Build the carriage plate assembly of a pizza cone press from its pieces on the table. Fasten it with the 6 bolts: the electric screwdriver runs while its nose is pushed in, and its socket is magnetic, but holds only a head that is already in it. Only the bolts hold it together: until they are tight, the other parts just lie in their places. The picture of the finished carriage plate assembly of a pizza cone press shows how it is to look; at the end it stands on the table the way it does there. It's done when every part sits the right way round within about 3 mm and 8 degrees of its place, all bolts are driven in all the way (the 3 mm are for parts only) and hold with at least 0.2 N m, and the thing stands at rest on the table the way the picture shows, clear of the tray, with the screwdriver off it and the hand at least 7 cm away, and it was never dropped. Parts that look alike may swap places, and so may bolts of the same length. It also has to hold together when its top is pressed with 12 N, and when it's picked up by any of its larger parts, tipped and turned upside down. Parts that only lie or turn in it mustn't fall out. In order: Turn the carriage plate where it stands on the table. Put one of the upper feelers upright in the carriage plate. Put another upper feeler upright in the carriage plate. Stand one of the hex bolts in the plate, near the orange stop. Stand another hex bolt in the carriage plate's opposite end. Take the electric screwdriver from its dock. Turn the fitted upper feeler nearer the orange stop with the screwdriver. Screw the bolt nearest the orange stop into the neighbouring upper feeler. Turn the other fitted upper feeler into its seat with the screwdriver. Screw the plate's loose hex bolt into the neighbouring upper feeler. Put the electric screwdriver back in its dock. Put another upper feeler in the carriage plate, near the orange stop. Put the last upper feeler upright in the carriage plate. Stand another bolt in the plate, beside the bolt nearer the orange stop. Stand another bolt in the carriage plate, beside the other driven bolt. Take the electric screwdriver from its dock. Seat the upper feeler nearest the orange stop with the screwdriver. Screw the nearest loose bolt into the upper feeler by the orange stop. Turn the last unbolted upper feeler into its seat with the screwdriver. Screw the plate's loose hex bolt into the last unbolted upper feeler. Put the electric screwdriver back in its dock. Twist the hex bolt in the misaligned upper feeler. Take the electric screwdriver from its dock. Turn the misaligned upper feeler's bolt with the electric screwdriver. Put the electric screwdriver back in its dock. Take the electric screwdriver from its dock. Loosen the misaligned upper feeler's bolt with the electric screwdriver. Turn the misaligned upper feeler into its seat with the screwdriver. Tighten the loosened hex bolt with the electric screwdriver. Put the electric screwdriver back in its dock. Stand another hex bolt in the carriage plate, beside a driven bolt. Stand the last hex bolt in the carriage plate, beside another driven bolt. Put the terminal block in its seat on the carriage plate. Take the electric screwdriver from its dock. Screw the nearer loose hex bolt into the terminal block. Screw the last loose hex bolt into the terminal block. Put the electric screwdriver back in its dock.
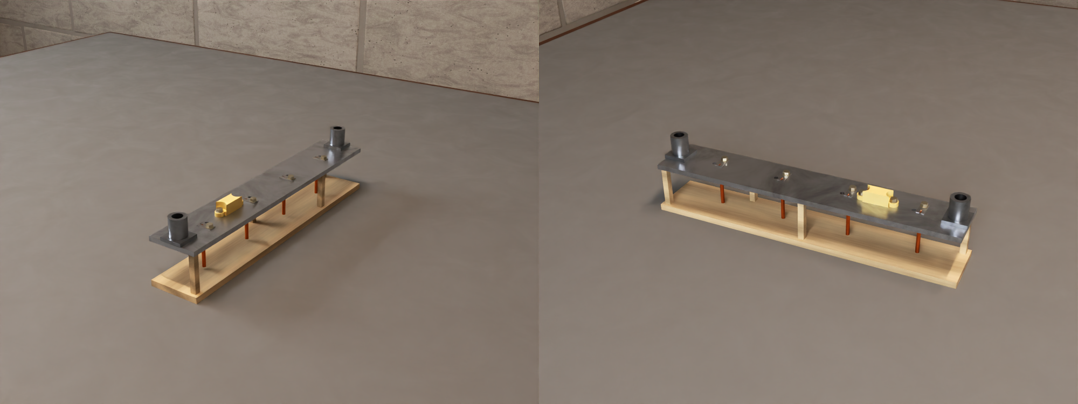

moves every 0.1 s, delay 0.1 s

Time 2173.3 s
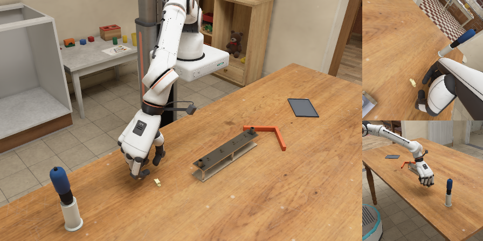C534 R476671436513597522439525425010t524544655i525589656m509562606r486557594l470555584e499569551

R502499503497515505500
R502499504496514506500
R502498504495513507500
R502498503494513507500
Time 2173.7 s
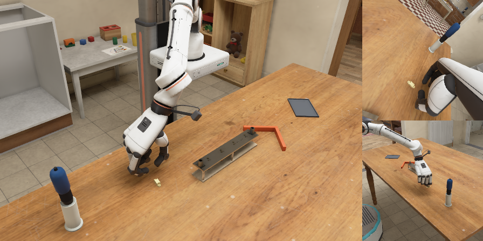C534 R476671437510599513420516442010t524544655i525589656m509562606r486557594l470555584e504567551

R502499503494512506500
R503502503495511505500
R502504503497507504500
R501505502499502502500
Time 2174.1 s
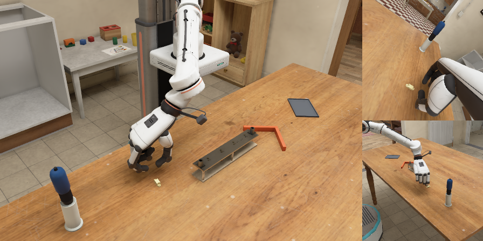C534 R476671438502600503409503458010t524544655i525589656m509562606r486557594l470555584e508566551

R500503502
R500500501500500500500
R500499501
hold
